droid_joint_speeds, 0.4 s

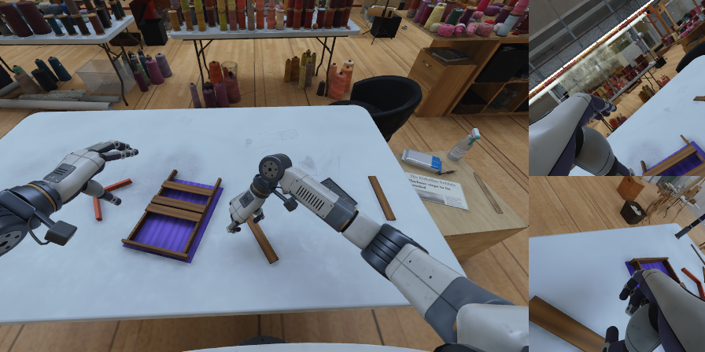R joints 40 12 -52 82 72 -86 -67, 453 32 68, 0 0 -100, -46 89 0, 26, tips 16 19 106, 16 75 108, 6 43 74, -10 40 66, -21 39 59. L joints -34 66 28 137 45 -30 27, 468 298 303, 54 -20 -82, -77 28 -57, 96, tips 15 12 123, 21 -106 124, 4 -106 125, -13 -107 122, -28 -104 102. Torso joints 736. Base. Head -3 49. Camera 127 -6 684, 65 -3 -76, -5 -100 0

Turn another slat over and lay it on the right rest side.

[0.00, 0.00, 0.00, 0.01, 0.00, 0.00, 0.01, 0.73, 0.000, 0.000, 0.000, 0.000, 0.000, 0.000, 0.000, 0.000, 0.000, 0.000, 0.000, 0.000, 0.000, 0.000, 0.000, -0.02, -0.01, 0.02, 0.01, 0.01, 0.00, -0.01, 0.00, 0.000, 0.000, 0.000, 0.000, 0.000, 0.000, 0.000, 0.000, 0.000, 0.000, 0.000, 0.000, 0.000, 0.000, 0.000, 0.000, -0.001, -0.120, 0.004, 0.00, 0.00]
